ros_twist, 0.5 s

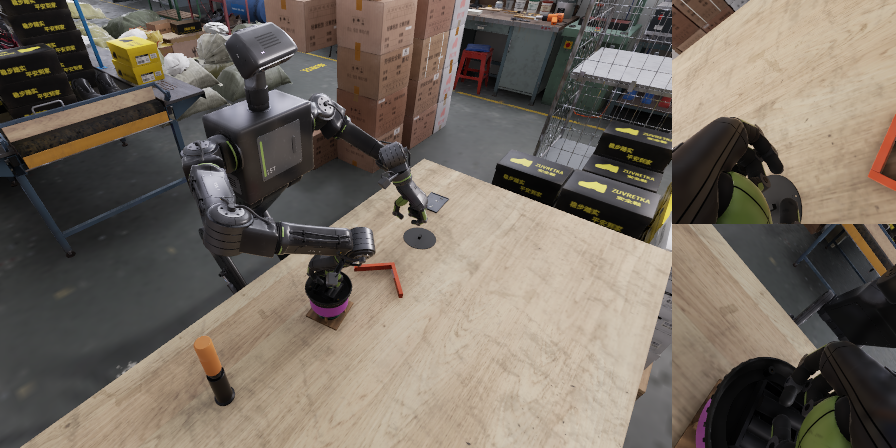R 407 -147 109, 1 8 -100, -98 -20 -3, 3, tips 17 33 107, 19 57 109, 7 45 63, -10 43 56, -22 42 51. L 448 187 148, -16 -4 -99, -95 -26 16, 14, tips 17 -27 107, 17 -67 108, 7 -44 74, -10 -40 66, -21 -39 59. Base. Camera 878 -630 884, -51 57 -64, 75 66 -1

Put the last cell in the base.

right_twist: {linear: {x: 0.002, y: -0.002, z: -0.010}, angular: {x: -0.34, y: -0.07, z: 0.00}}
right_gripper: {position: 0.000}
right_thumb: {thumb_x: 0.000, thumb_y: 0.000, thumb_z: 0.000}
right_index: {index_x: 0.000, index_y: 0.000, index_z: 0.000}
right_middle: {middle_x: 0.000, middle_y: 0.000, middle_z: 0.000}
right_ring: {ring_x: 0.000, ring_y: 0.000, ring_z: 0.000}
right_little: {little_x: 0.000, little_y: 0.000, little_z: 0.000}
left_twist: {linear: {x: 0.000, y: 0.000, z: 0.000}, angular: {x: 0.00, y: 0.00, z: 0.00}}
left_gripper: {position: 0.013}
left_thumb: {thumb_x: 0.000, thumb_y: 0.000, thumb_z: 0.000}
left_index: {index_x: 0.000, index_y: 0.000, index_z: 0.000}
left_middle: {middle_x: 0.000, middle_y: 0.000, middle_z: 0.000}
left_ring: {ring_x: 0.000, ring_y: 0.000, ring_z: 0.000}
left_little: {little_x: 0.000, little_y: 0.000, little_z: 0.000}
cmd_vel: {linear: {x: 0.000, y: 0.000}, angular: {z: 0.000}}
